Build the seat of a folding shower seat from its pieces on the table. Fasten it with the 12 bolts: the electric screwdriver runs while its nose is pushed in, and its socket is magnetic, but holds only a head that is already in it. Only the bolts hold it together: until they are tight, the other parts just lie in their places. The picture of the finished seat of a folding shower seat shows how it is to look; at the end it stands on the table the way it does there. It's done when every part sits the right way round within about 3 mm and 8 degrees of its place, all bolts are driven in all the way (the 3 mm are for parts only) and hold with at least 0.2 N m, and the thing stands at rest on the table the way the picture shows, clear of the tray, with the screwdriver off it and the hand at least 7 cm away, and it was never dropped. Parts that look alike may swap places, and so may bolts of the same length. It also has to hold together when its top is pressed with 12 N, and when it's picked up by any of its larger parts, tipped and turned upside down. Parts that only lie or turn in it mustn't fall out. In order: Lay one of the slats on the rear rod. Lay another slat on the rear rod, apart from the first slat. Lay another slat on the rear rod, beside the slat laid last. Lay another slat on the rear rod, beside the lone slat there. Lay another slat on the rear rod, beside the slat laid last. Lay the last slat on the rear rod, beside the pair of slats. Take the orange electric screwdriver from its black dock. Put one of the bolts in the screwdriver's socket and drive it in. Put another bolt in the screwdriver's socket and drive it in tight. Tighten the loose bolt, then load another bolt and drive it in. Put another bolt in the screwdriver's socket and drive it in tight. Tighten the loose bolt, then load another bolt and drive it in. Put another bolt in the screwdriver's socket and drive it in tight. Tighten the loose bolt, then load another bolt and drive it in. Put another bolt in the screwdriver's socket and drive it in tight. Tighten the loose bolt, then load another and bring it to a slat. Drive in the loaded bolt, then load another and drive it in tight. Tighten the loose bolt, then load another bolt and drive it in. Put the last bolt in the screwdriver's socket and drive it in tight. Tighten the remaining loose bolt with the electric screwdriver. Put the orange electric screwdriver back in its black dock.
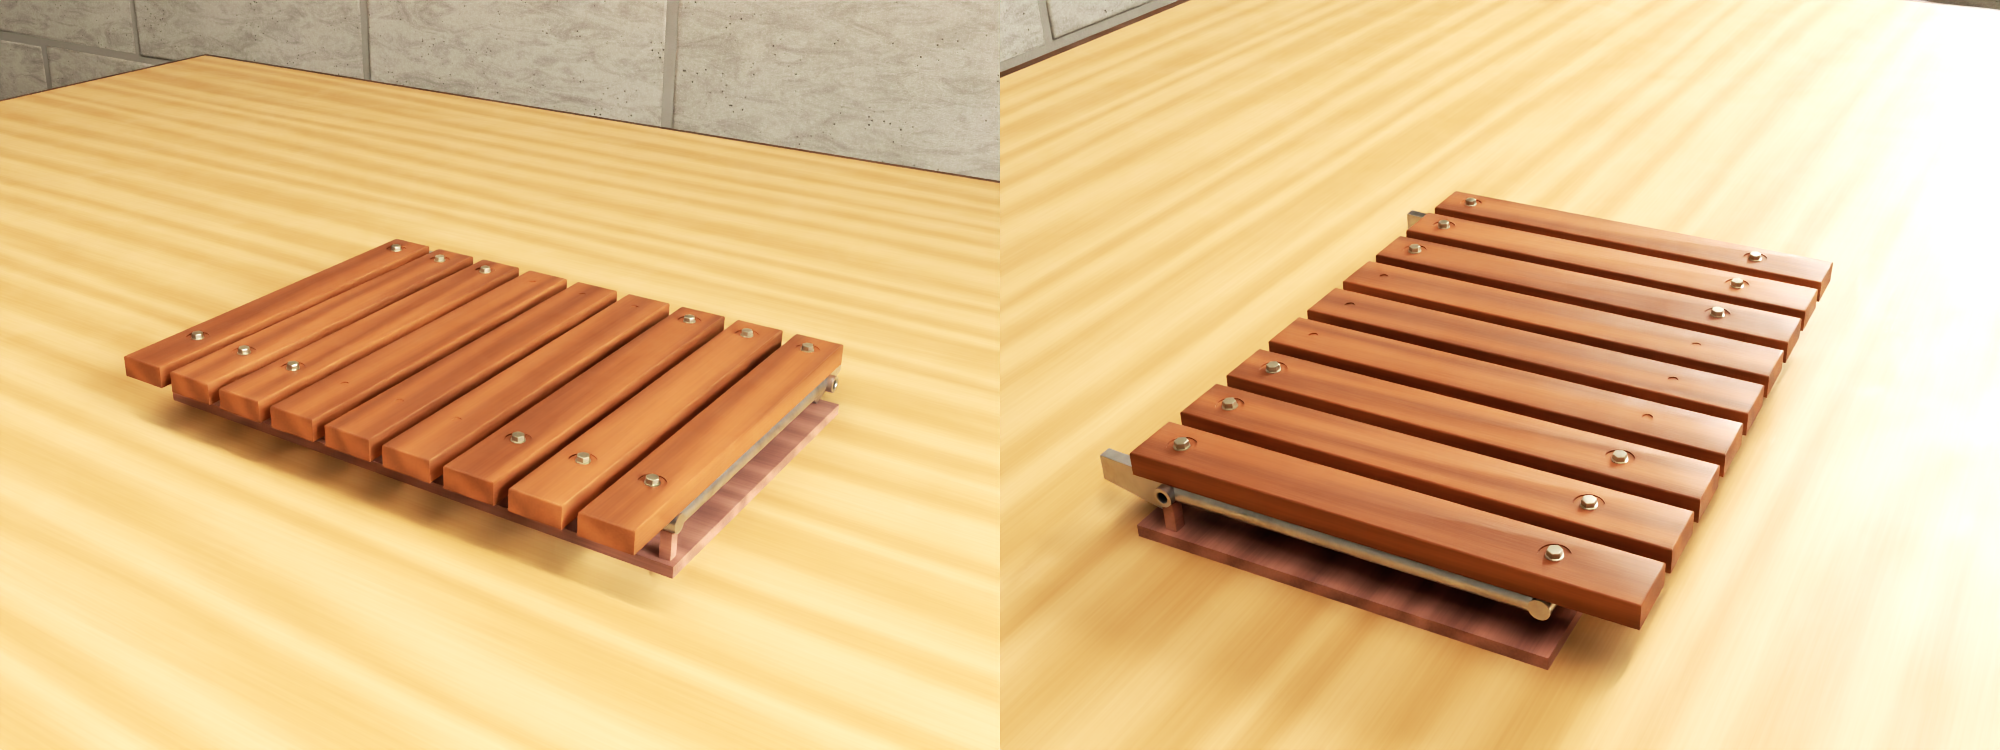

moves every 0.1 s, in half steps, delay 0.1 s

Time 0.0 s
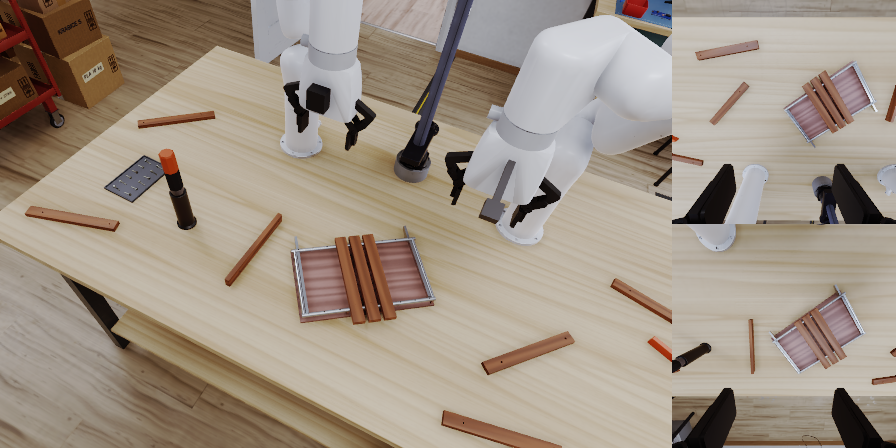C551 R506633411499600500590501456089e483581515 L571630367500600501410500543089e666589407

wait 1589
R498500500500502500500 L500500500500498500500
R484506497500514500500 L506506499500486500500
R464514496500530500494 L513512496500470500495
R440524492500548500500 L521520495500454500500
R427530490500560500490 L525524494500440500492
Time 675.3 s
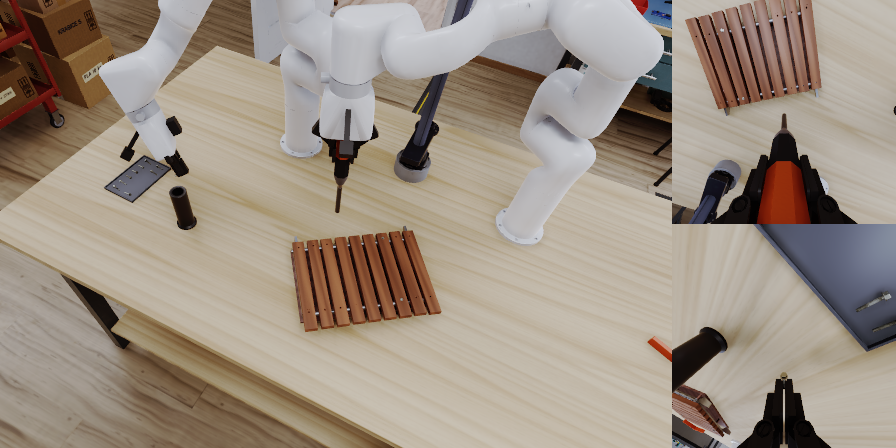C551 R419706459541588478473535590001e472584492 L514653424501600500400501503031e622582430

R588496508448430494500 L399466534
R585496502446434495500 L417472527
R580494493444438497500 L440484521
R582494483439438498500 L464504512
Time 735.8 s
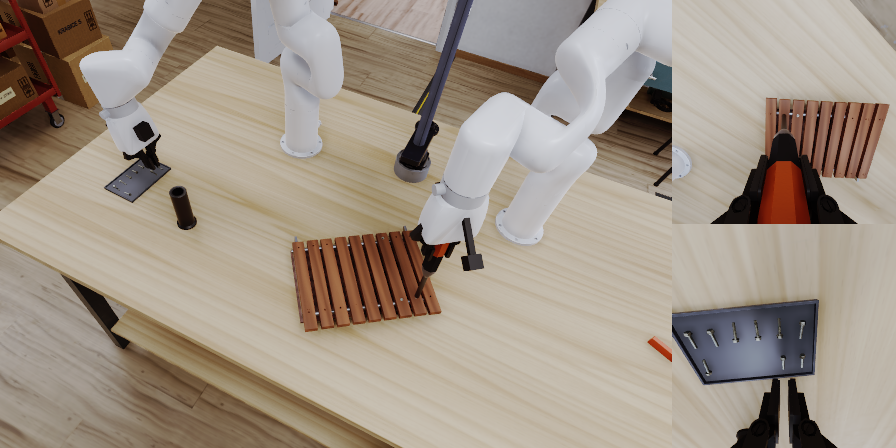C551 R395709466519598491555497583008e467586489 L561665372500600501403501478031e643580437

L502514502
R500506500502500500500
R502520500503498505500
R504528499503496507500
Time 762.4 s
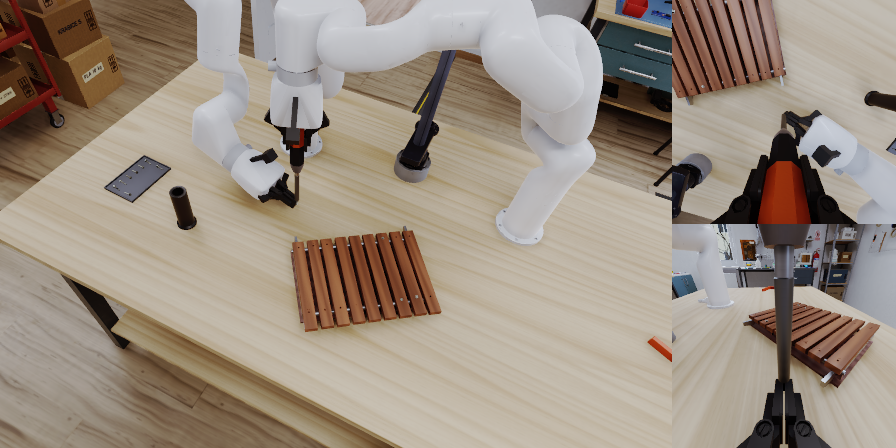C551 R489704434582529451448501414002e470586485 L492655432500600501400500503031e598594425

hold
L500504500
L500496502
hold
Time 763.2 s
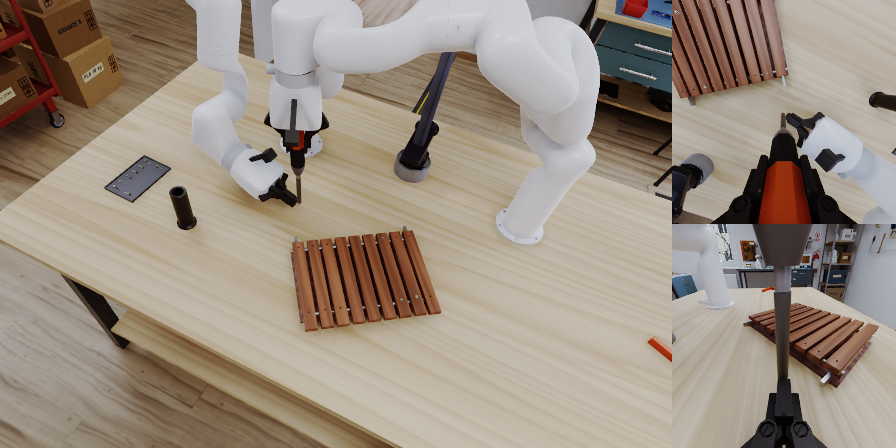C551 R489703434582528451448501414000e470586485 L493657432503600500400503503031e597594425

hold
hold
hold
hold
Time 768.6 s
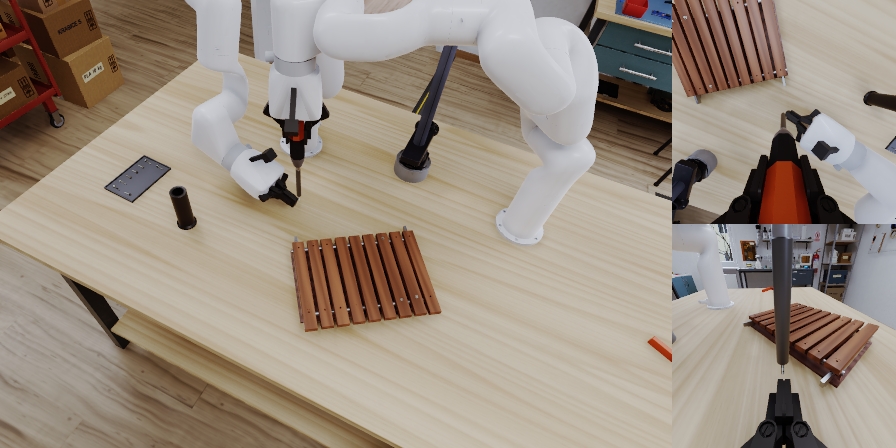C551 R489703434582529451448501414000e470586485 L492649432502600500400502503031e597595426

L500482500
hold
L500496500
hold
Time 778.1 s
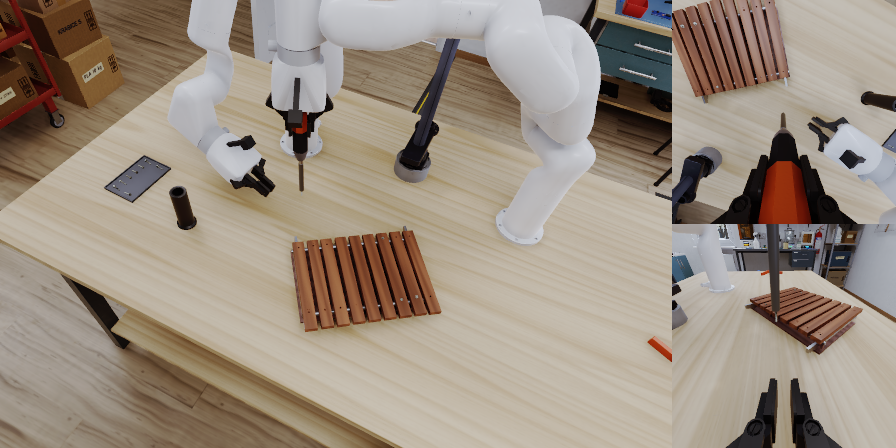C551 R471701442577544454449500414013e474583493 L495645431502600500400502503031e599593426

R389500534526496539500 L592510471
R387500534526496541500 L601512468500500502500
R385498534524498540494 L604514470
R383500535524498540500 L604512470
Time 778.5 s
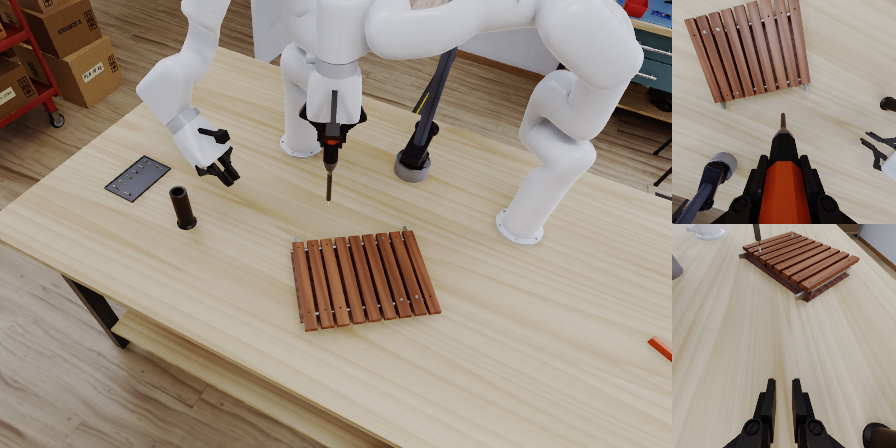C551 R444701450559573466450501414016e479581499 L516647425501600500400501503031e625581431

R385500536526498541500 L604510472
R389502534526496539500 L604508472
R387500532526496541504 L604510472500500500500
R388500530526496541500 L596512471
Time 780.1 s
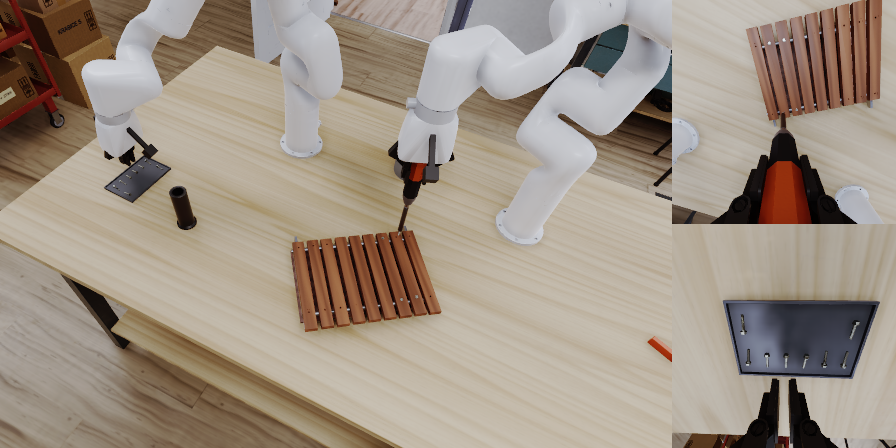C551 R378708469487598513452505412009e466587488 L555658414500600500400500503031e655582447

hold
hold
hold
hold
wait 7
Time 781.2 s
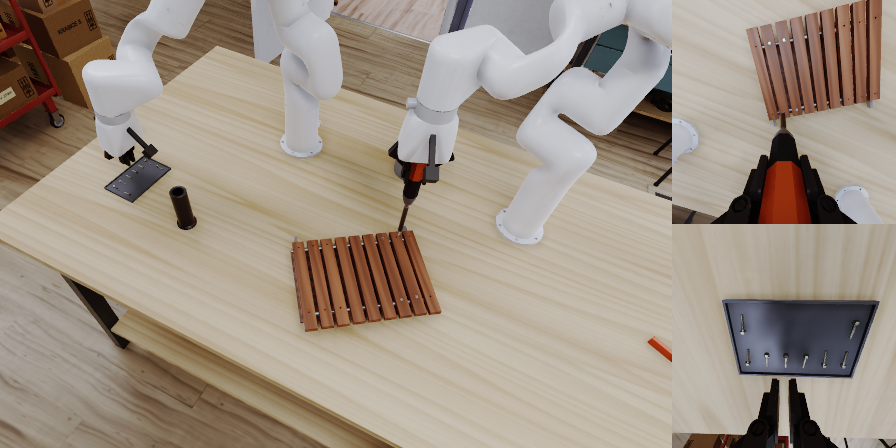C551 R378708469487598513452505412009e466587488 L555658414500600500400500503031e655582447

hold
hold
hold
hold
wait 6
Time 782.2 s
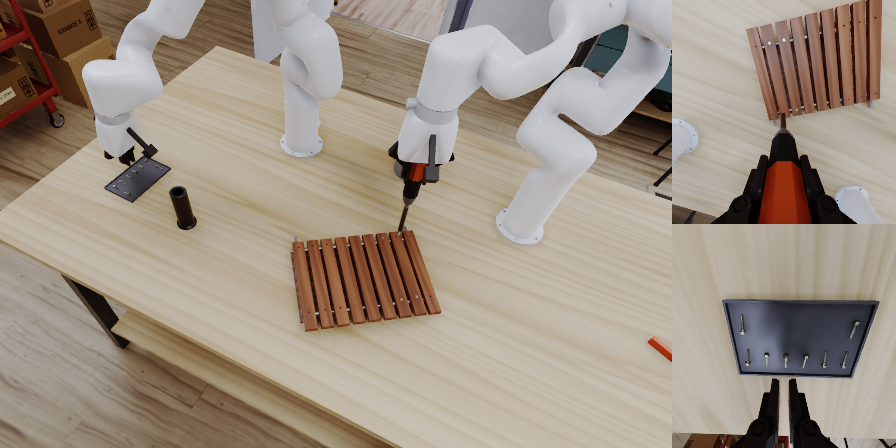C551 R378708469487598513452505412009e466587488 L555658414500600500400500503031e655582447

hold
hold
hold
hold
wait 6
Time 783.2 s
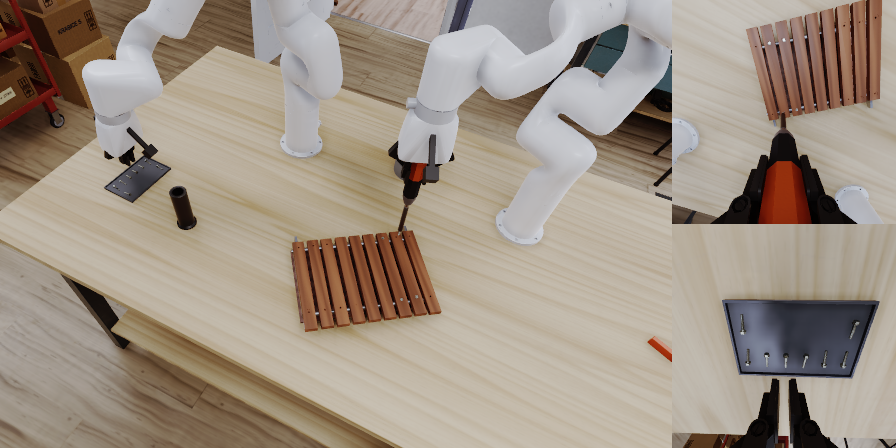C551 R378708469487598513452505412009e466587488 L555658414500600500400500503031e655582447

hold
hold
hold
hold
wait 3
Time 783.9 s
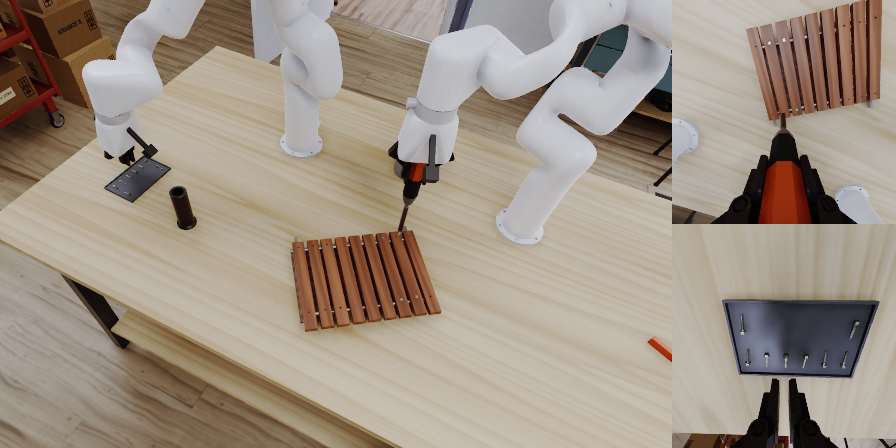C551 R378708469487598513452505412009e466587488 L555658414500600500400500503031e655582447

hold
hold
hold
hold
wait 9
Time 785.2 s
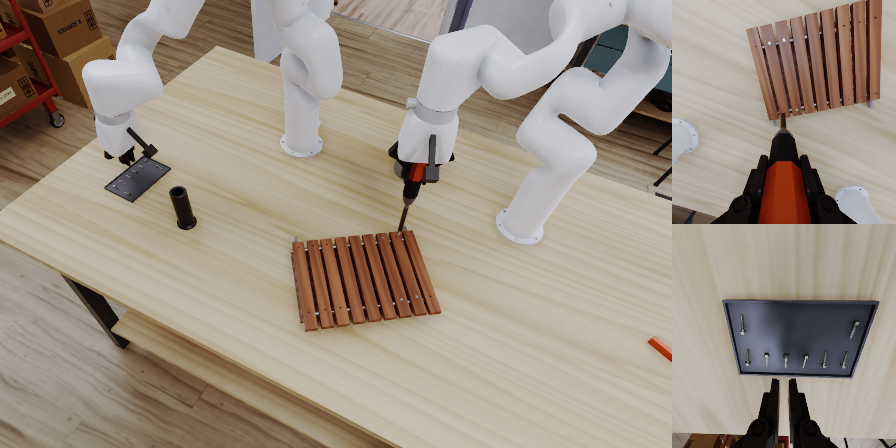C551 R378708469487598513452505412009e466587488 L555658414500600500400500503031e655582447

hold
hold
hold
hold
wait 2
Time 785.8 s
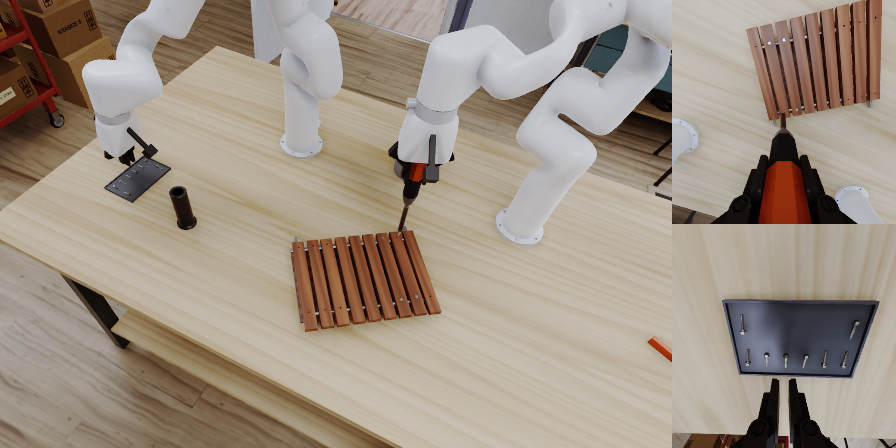C551 R378708469487598513452505412009e466587488 L555658414500600500400500503031e655582447

hold
hold
hold
hold
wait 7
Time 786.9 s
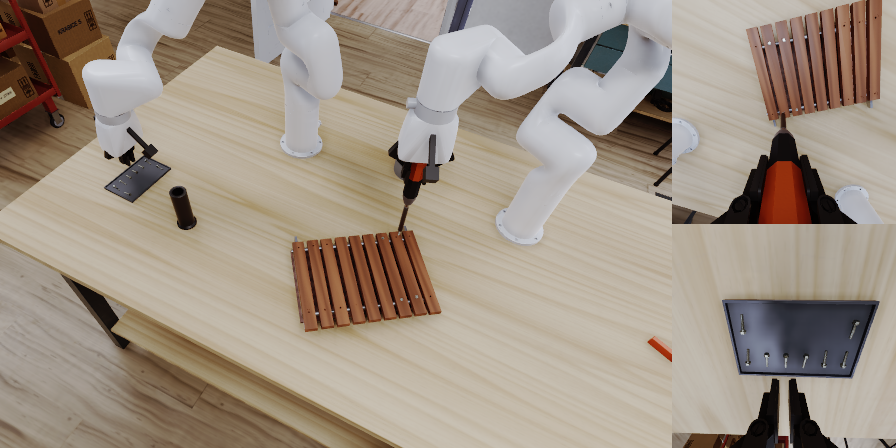C551 R378708469487598513452505412009e466587488 L555658414500600500400500503031e655582447

hold
hold
hold
hold
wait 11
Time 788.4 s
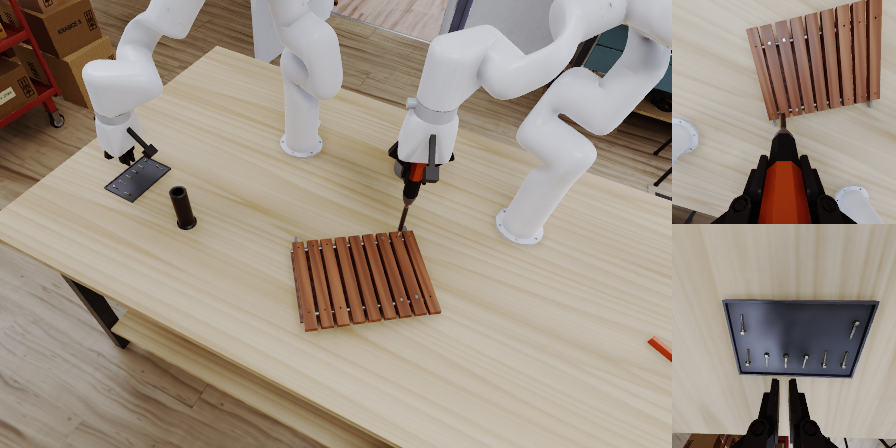C551 R378708469487598513452505412009e466587488 L555658414500600500400500503031e655582447

hold
hold
hold
hold
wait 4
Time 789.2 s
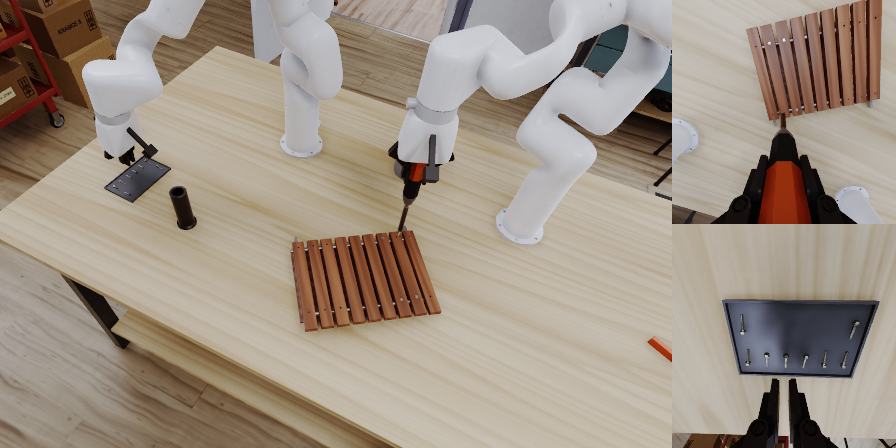C551 R378708469487598513452505412009e466587488 L555658414500600500400500503031e655582447

hold
hold
hold
hold
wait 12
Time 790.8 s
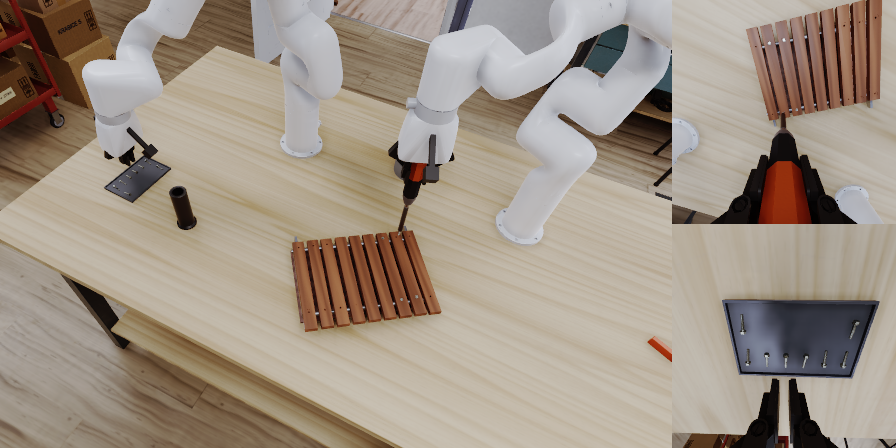C551 R378708469487598513452505412009e466587488 L555658414500600500400500503031e655582447

hold
hold
hold
hold
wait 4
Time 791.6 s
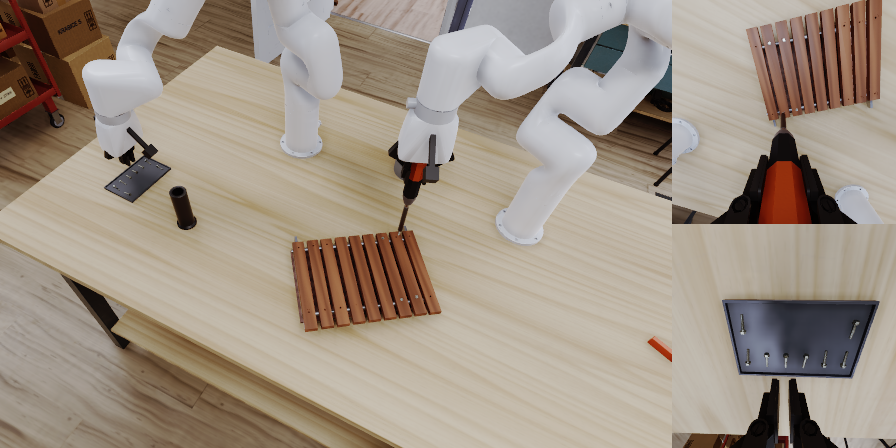C551 R378708469487598513452505412009e466587488 L555658414500600500400500503031e655582447

hold
hold
hold
hold
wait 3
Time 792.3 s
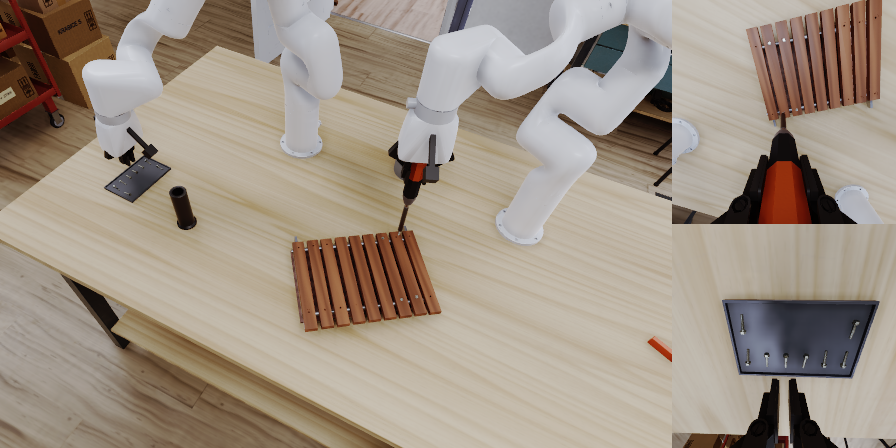C551 R378708469487598513452505412009e466587488 L555658414500600500400500503031e655582447

hold
hold
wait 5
L500500500
L498502502
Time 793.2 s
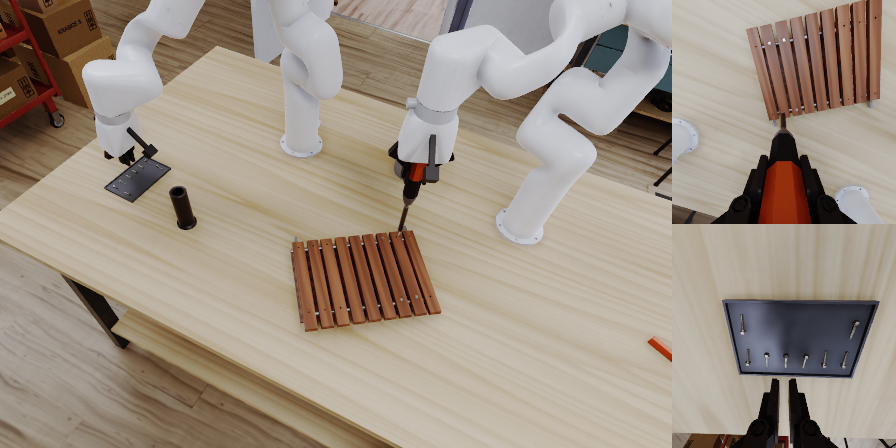C551 R378708469487598513452505412009e466587488 L554658414500600500400500503031e655582447

L498504502
L498504502
L498504500
L498504502
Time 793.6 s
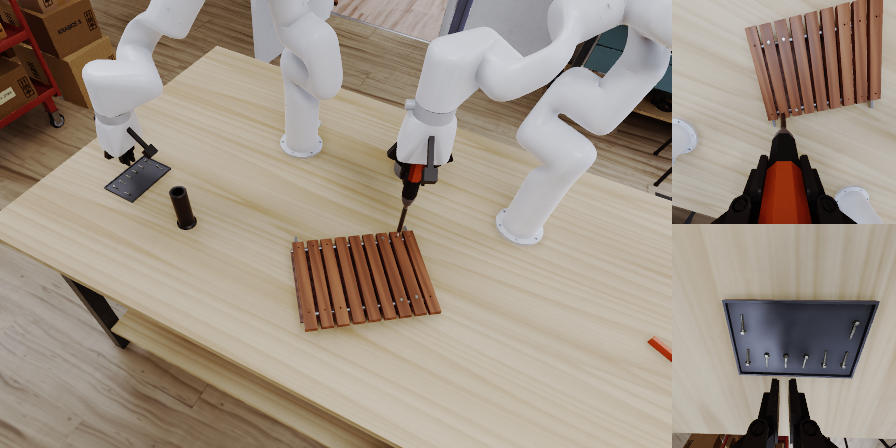C551 R378708469487598513452505412009e466587488 L554659414500600501400500503031e655582447

L500504502
L500504502
L498504502
L498504502
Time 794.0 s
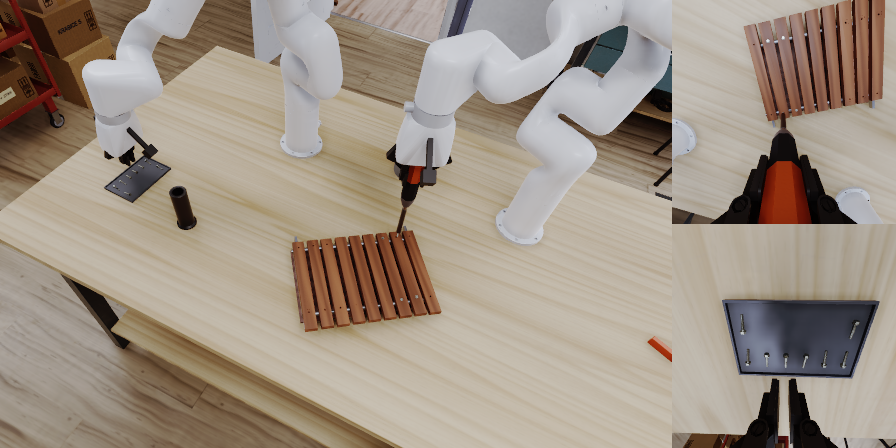C551 R378708469487598513452505412009e466587488 L554661415500600500400500503031e654582447

L498504502
L498504500
hold
L500500500
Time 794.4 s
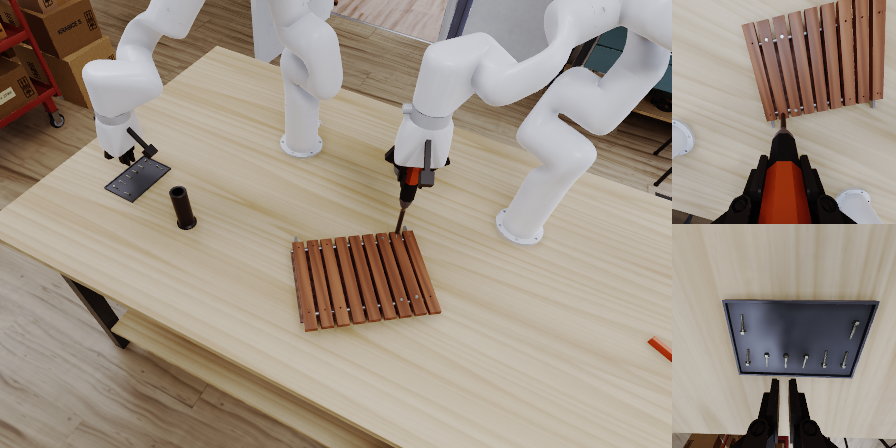C551 R378708469487598513452505412009e466587488 L554662415500600501400500503031e654582446

hold
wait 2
Le504498487
hold
hold
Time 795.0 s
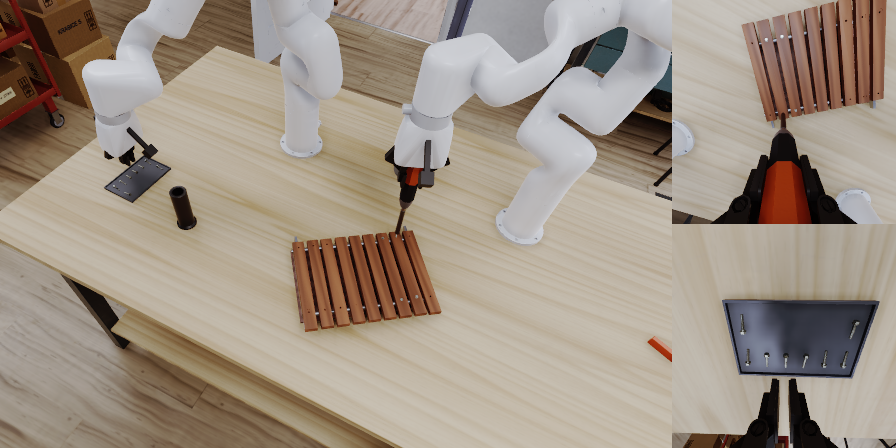C551 R378708469487598513452505412009e466587488 L553662415500600500400500503031e654582445

hold
hold
hold
hold
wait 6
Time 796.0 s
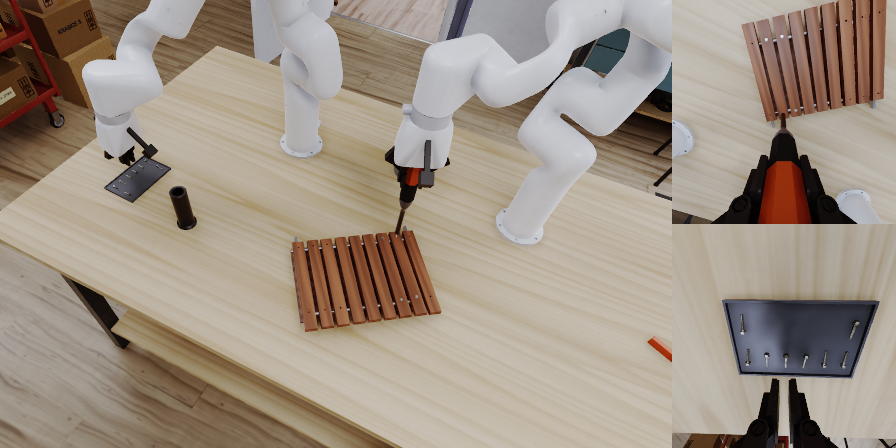C551 R378708469487598513452505412009e466587488 L553662415500600500400500503031e654581445

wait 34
L500500500
L500502500
L502504500
L502504500
L502504500
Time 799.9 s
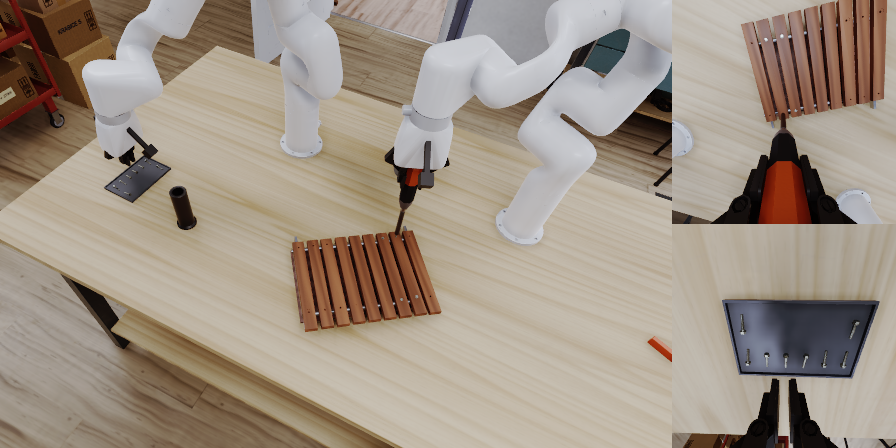C551 R378708469487598513452505412009e466587488 L554663415500600500400500503031e654581445

L500504500
L500504500
L500504502
L500504500
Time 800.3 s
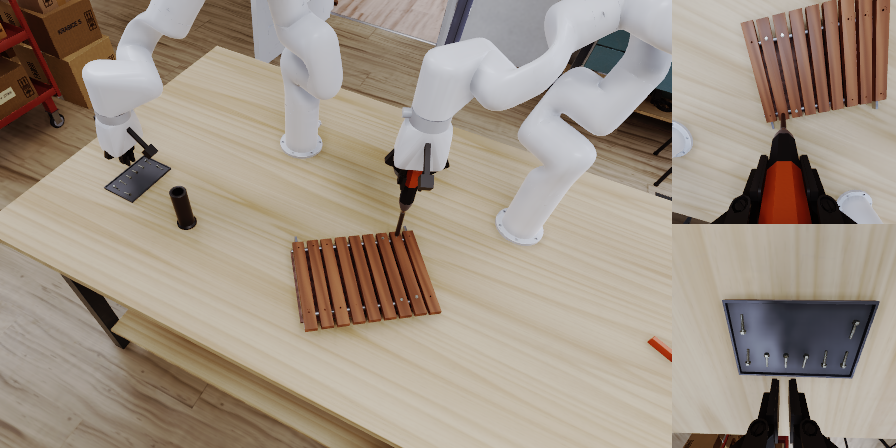C551 R378708469487598513452505412009e466587488 L554664415500600500400500503031e654581445

L500504500
L502504500
hold
hold
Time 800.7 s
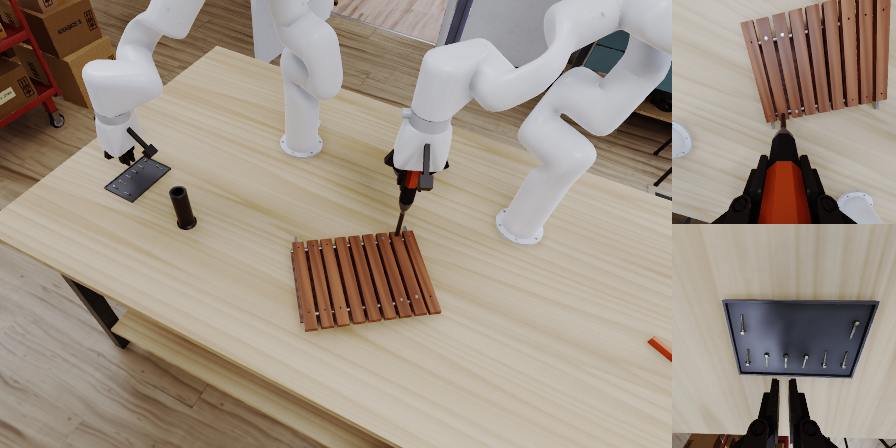C551 R378708469487598513452505412009e466587488 L554664415500600500400500503031e654581445

hold
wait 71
L500506500
L502510500
L502514502
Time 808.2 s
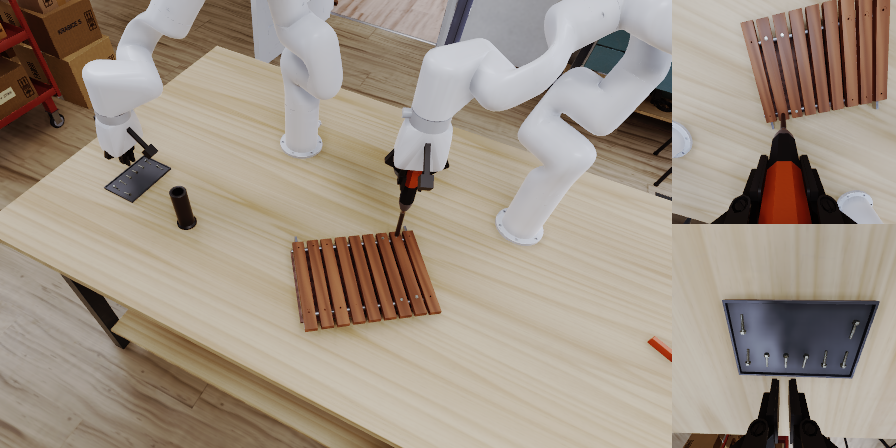C551 R378708469487598513452505412009e466587488 L554664415500600500400500503031e654581444

L502514502
hold
L502510500
L502512498
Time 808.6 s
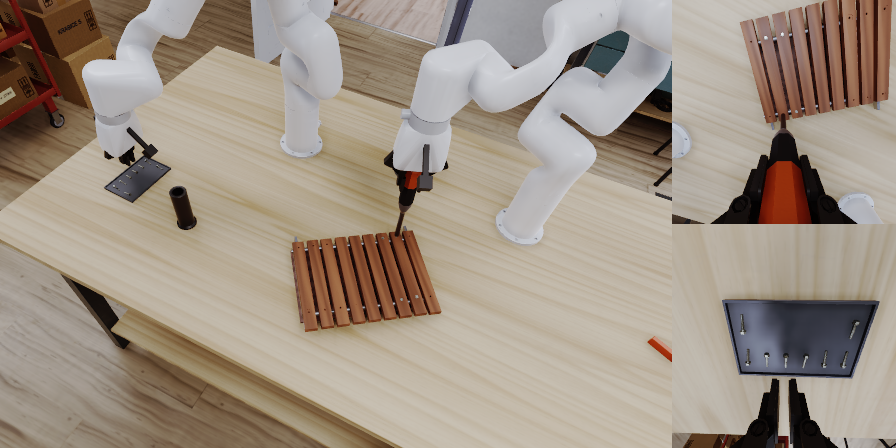C551 R378708469487598513452505412009e466587488 L554665415501600500400501503031e654581444

hold
hold
L502512500
hold
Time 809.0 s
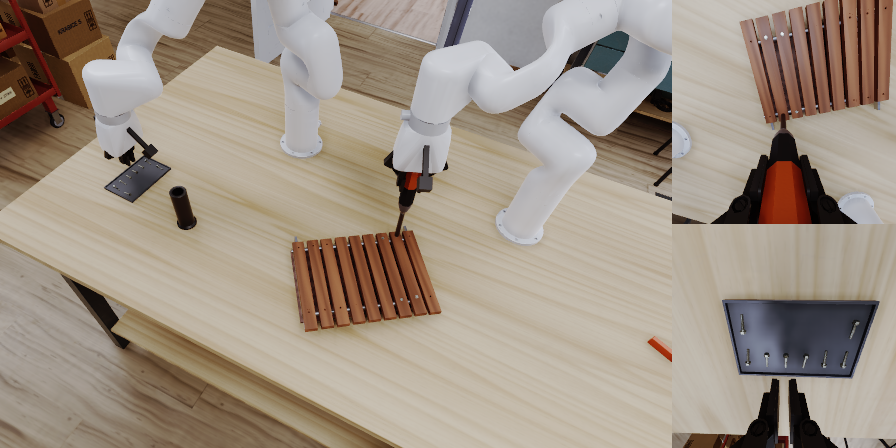C551 R378708469487598513452505412009e466587488 L554665415501600500400501503031e654581444

hold
hold
L504512501
hold
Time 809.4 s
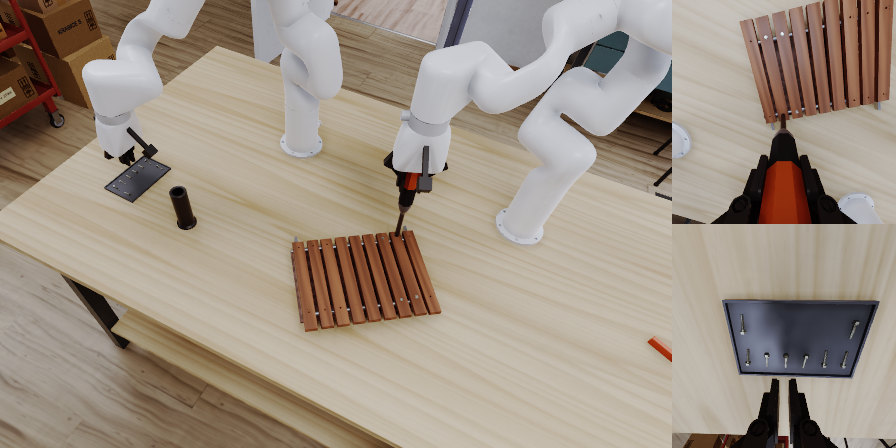C551 R378708469487598513452505412009e466587488 L554665415501600500400501503031e654581444

hold
hold
hold
R500502500
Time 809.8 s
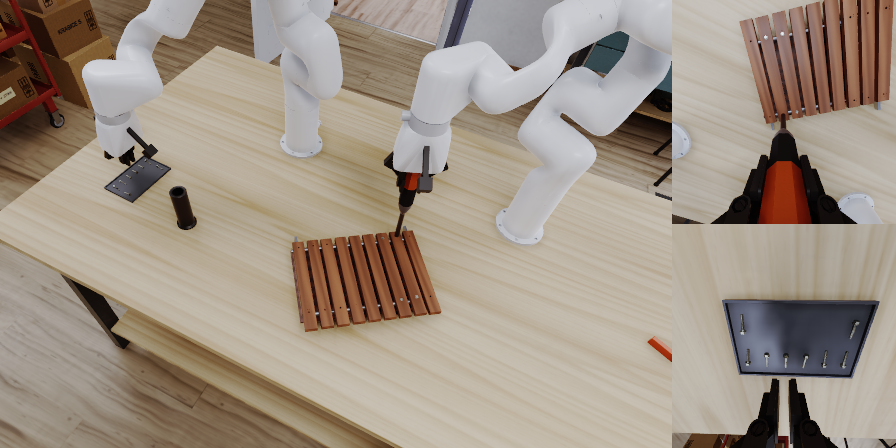C551 R378708469487598513452505412009e466587488 L554666415500600500400500503031e654581444

R502514498
R505528497498498498500 L504512501
R505530497
R500520500
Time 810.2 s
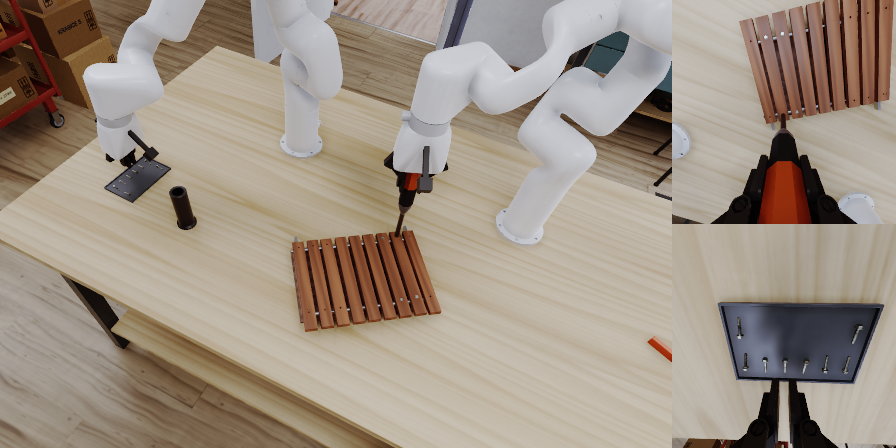C551 R379712469488599512453505412009e463588487 L554666415500600500400500503031e654581444

R500514498 L502512500
R502510498
R502508498
R500508498
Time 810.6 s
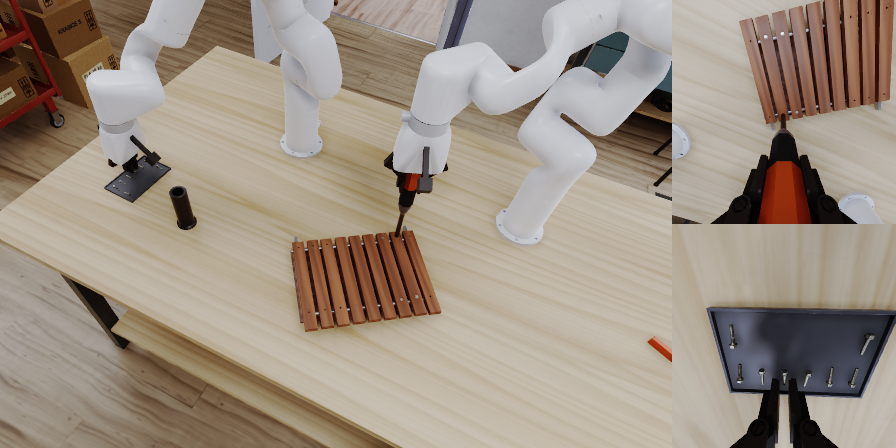C551 R379715469488599512453505412009e462589486 L554666415500600500400500503031e654581444

R500510500 L504512501
R498508500
R500506500 L504514503
hold
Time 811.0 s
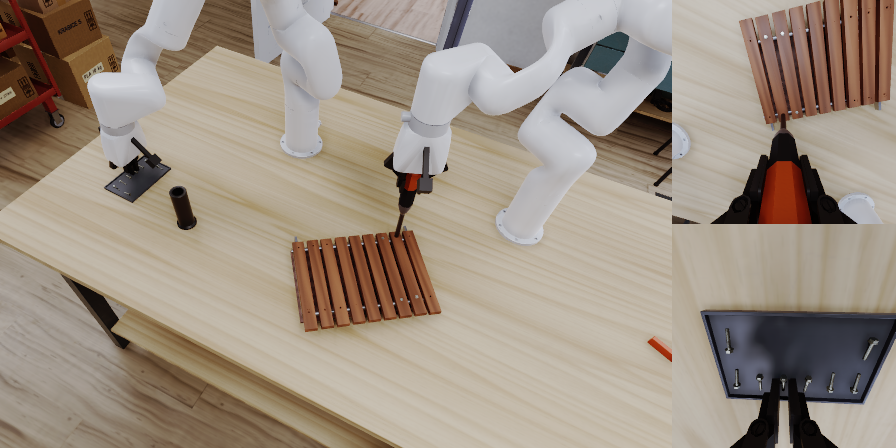C551 R379716468488599512453505412008e461589485 L554666415500600500400500503031e654581444

R502506502500500500491
hold
hold
hold
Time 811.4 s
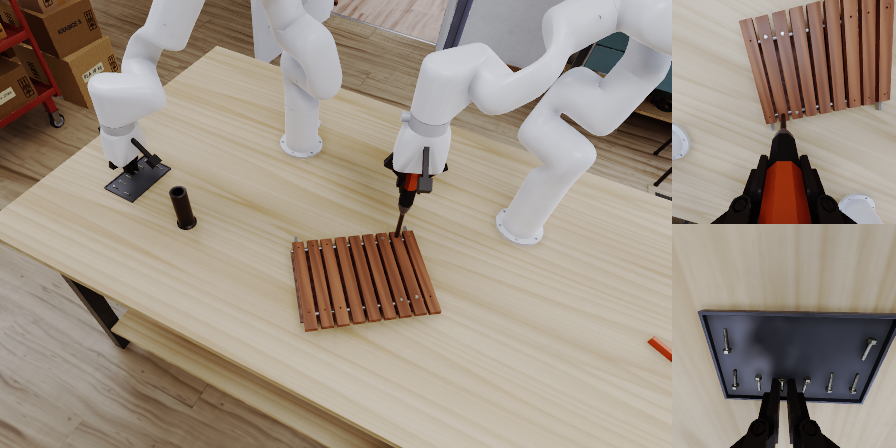C551 R379716468488599511453504412008e461589485 L554666415500600500400500503031e654581444

L502512500
R502506502
R502506502502500498500
hold
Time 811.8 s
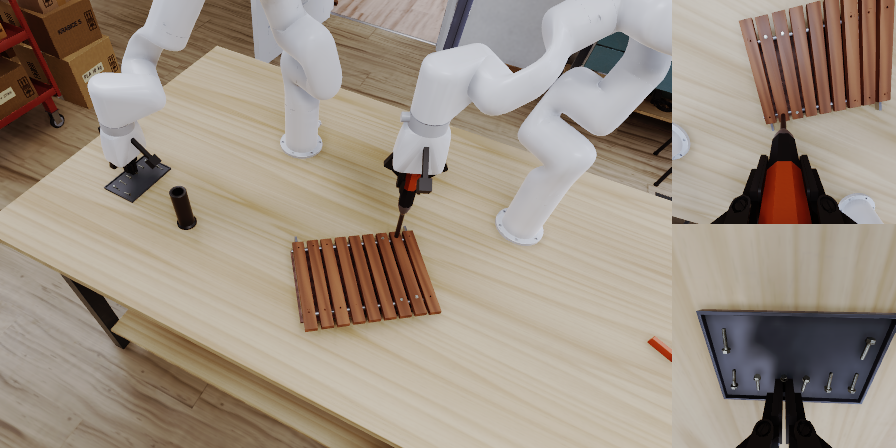C551 R379716468488599511453504412002e461589485 L554666415500600500400500503031e654581444

hold
hold
R503506505
hold
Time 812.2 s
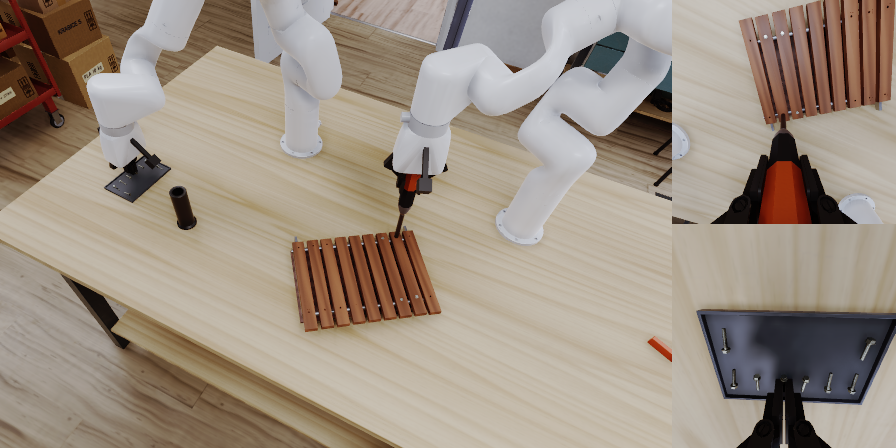C551 R379716468488599512454505412002e461590485 L554666415500600500400500503031e654581444

hold
hold
hold
hold
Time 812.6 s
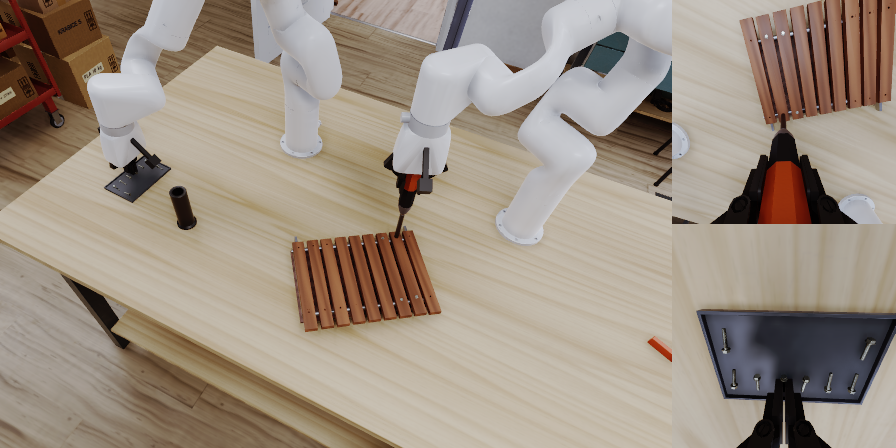C551 R379716468488599512454505412002e461589485 L554667415500600500400500503031e654581444

hold
hold
hold
hold
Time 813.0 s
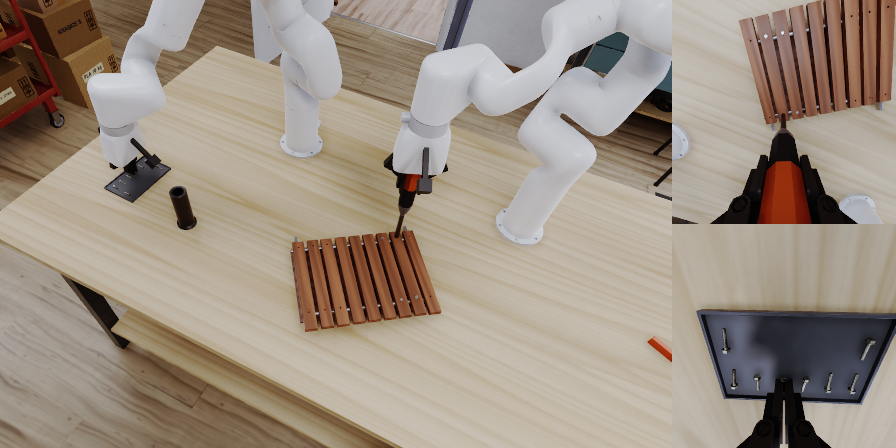C551 R379716468488599512454505412002e461589485 L554667415501600500400501503031e654581444

hold
hold
hold
hold
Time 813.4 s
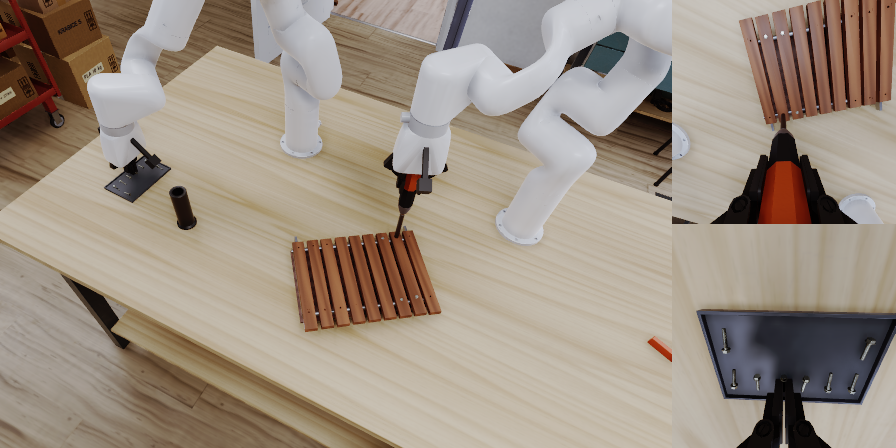C551 R379716468488599512454505412002e461589485 L554667415501600500400501503031e654581444

hold
hold
hold
hold
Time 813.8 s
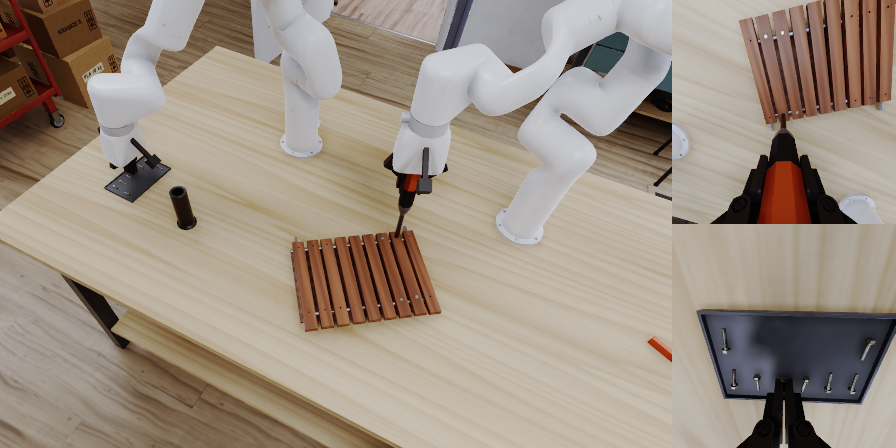C551 R379716468488599512454505412002e461589485 L554667415501600500400501503031e654581444

hold
hold
L502502500
L502486500
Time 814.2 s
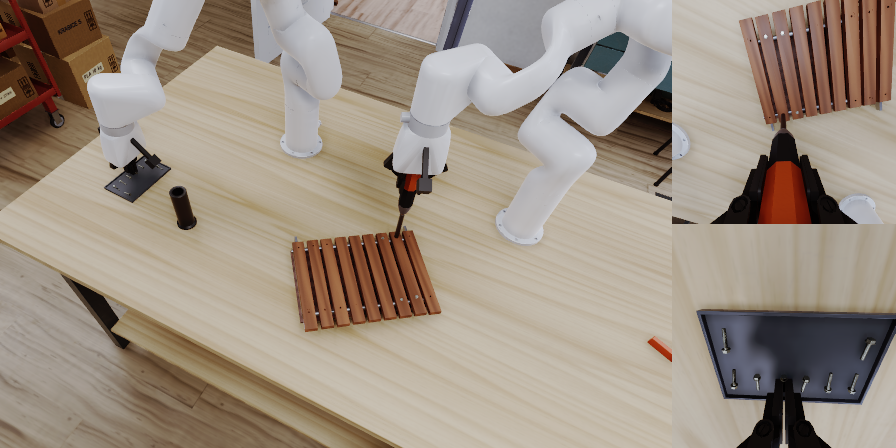C551 R379716468488599512454505412002e461589485 L554667415501600500400501503031e654581444

L503476494502498500500
L503472482502496500500
L505470460500492500500
L511478435500488500500
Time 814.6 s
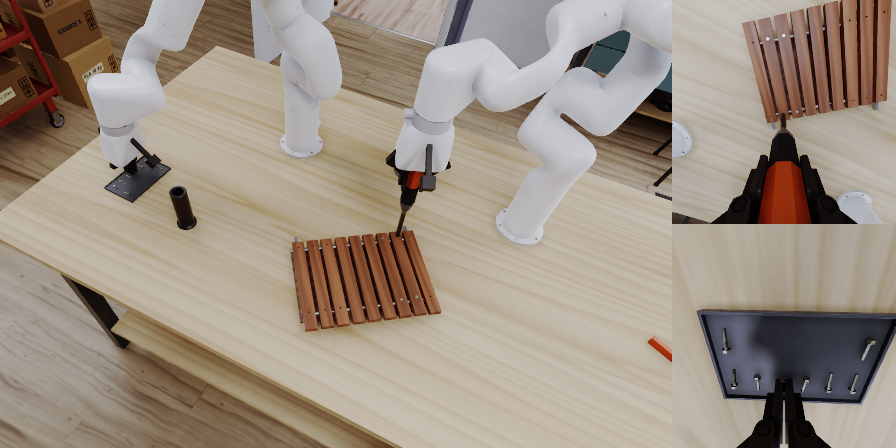C551 R379716468488599512454505412002e461589485 L554662413500600501400500501031e655582445

L516482413502484500500
L517482395502482500500
L517482395500484500500
L517480395500482500500
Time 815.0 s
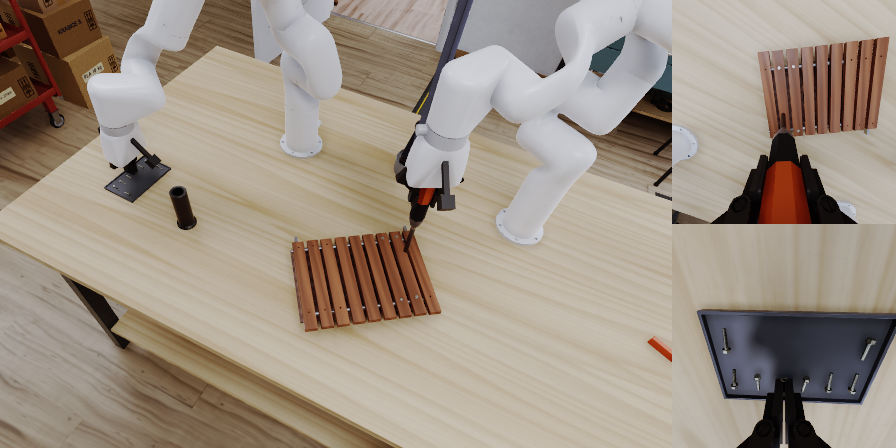C551 R379716468488599512454505412002e461589485 L557659397500600502400500491031e652581443

L516482403500484502500
L513484419500486502500
L509494443498490500500
L505506468498494500500
